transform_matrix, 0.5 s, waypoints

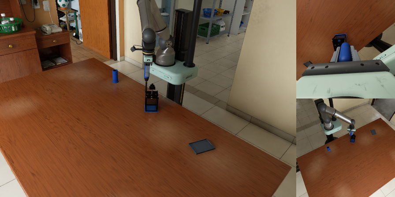R 414 200 228, 1 -1 -100, -66 -75 0, 31. Base. Camera 1305 1117 848, -60 -60 -53, -73 69 4
matrix: 0.753 -0.658 0.010 0.414 -0.658 -0.753 -0.006 0.200 0.011 -0.002 -1.000 0.228; gripper: 0.031
base: 0.000 0.000 0.000

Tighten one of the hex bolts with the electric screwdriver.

matrix: 0.752 -0.659 0.010 0.414 -0.659 -0.752 -0.004 0.200 0.010 -0.004 -1.000 0.224; gripper: 0.021
